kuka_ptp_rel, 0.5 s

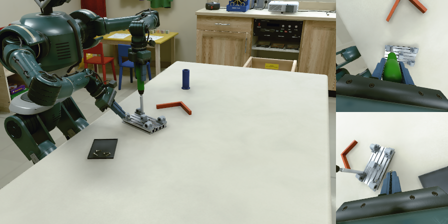R joints 77 37 -107 136 26 -72 -79, 367 -41 85, 54 32 -78, 26 -94 -21, 3. L joints 96 39 -89 118 96 -92 -41, 379 117 199, 0 0 -100, 87 -50 0, 36. Torso joints 353. Base. Camera 1052 -1245 682, -34 85 -39, 93 37 -1

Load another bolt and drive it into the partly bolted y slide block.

R: PTP_REL {A1 -0.31, A2 -1.84, A3 -3.89, A4 -3.56, A5 -15.62, A6 10.76, A7 -8.18}
R: GRIP(0.0)
L: PTP_REL {A1 -0.11, A2 0.03, A3 -0.07, A4 0.03, A5 -0.14, A6 0.08, A7 -0.01}
L: GRIP(26.2)
